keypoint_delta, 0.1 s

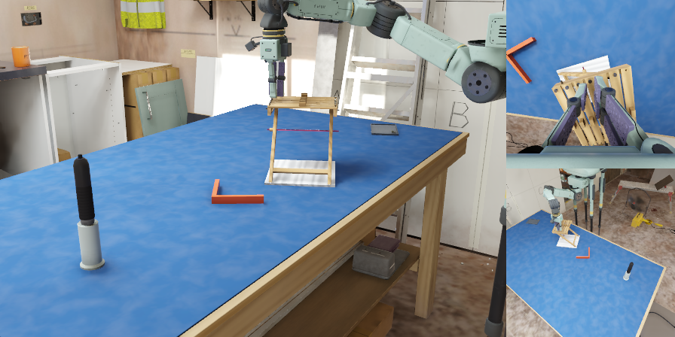R 59 294 1583, 2 100 0, 41 -1 91, 12. Base. Camera 529, 0 32 95, 100 1 0

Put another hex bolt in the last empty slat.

R513489511498499496501499504 B500500500
